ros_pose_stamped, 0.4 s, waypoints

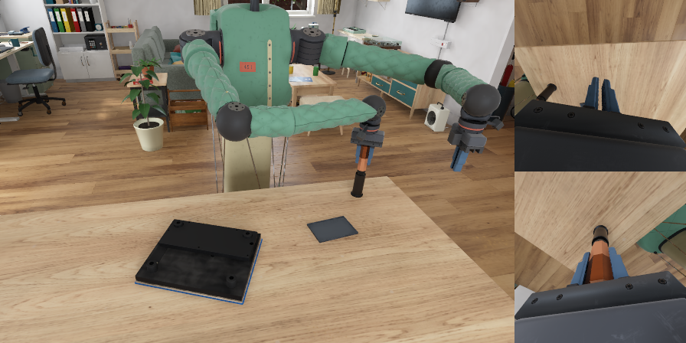R 524 347 156, 2 1 -100, -53 -85 -2, 31. L 784 506 262, 0 0 -100, 97 -26 0, 8. Base. Camera 1530 -261 758, -84 17 -51, 19 98 1
right_pose: {position: {x: 0.5240, y: 0.3474, z: 0.1557}, orientation: {x: -0.961, y: 0.275, z: -0.006, w: 0.007}}
right_gripper: {position: 0.0314}
left_pose: {position: {x: 0.7844, y: 0.5058, z: 0.2623}, orientation: {x: -0.793, y: -0.609, z: 0.000, w: 0.001}}
left_gripper: {position: 0.0078}
base: {forward: 0.0000, left: 0.0000, turn_left: 0.000}

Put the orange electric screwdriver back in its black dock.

right_pose: {position: {x: 0.5236, y: 0.3465, z: 0.1536}, orientation: {x: -0.962, y: 0.274, z: -0.004, w: 0.002}}
right_gripper: {position: 0.0524}
left_pose: {position: {x: 0.7844, y: 0.5059, z: 0.2625}, orientation: {x: -0.793, y: -0.609, z: 0.000, w: 0.001}}
left_gripper: {position: 0.0089}
